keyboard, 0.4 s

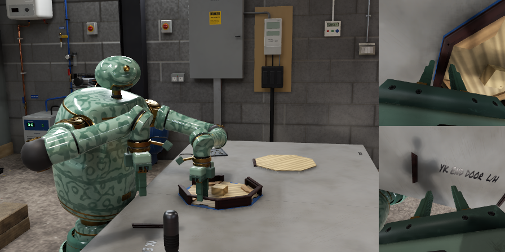R -154 442 1291, -1 100 0, 30 0 -95, 44. L 37 573 1581, 0 100 0, 47 -1 88, 33. Base. Camera 1373, 0 19 98, 100 2 0

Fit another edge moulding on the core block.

L> r16 w1
